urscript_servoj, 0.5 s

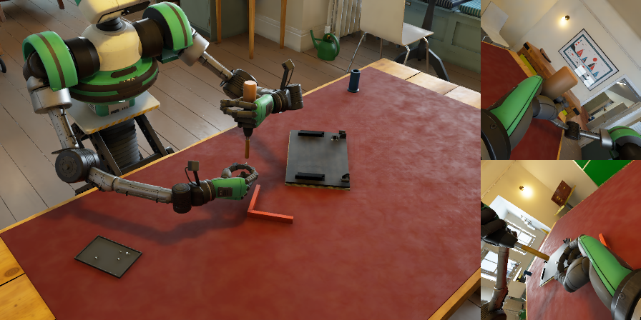R joints 46 10 -38 66 114 -49 8, 559 114 890, -42 91 1, 91 42 -9, 0, tips 18 39 106, 19 51 108, 6 44 70, -10 41 62, -22 39 57. L joints 52 29 -22 81 129 -78 20, 510 75 1083, -66 -75 4, -75 65 -8, 0, tips 14 -48 121, 23 -43 123, 5 -46 123, -9 -34 65, -21 -36 65. Torso joints 206. Base. Camera 1409 -653 1720, -62 54 -58, 66 75 0
servoj([0.8082, 0.1743, -0.6680, 1.1508, 1.9889, -0.8541, 0.1468]) # right
rq_move(255) # right
set_thumb([0.018, 0.039, 0.106]) # right
set_index([0.019, 0.051, 0.108]) # right
set_middle([0.006, 0.044, 0.070]) # right
set_ring([-0.010, 0.041, 0.062]) # right
set_little([-0.022, 0.039, 0.057]) # right
servoj([0.9098, 0.5091, -0.3808, 1.4166, 2.2579, -1.3553, 0.3467]) # left
rq_move(255) # left
set_thumb([0.014, -0.048, 0.121]) # left
set_index([0.023, -0.043, 0.123]) # left
set_middle([0.005, -0.046, 0.123]) # left
set_ring([-0.009, -0.034, 0.065]) # left
set_little([-0.021, -0.036, 0.065]) # left
set_torso([0.206])
set_base([0.000, 0.000, 0.0000])

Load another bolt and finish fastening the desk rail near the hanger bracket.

servoj([0.8072, 0.1750, -0.6681, 1.1530, 1.9885, -0.8535, 0.1476]) # right
rq_move(254) # right
set_thumb([0.018, 0.040, 0.105]) # right
set_index([0.019, 0.050, 0.107]) # right
set_little([-0.021, 0.039, 0.058]) # right
servoj([0.9043, 0.5057, -0.3849, 1.4089, 2.2501, -1.3613, 0.3295]) # left
set_thumb([0.009, -0.063, 0.114]) # left
set_index([0.018, -0.032, 0.117]) # left
set_middle([0.005, -0.034, 0.115]) # left
set_ring([-0.009, -0.037, 0.060]) # left
set_little([-0.021, -0.039, 0.059]) # left
set_base([0.000, 0.000, 0.0001])
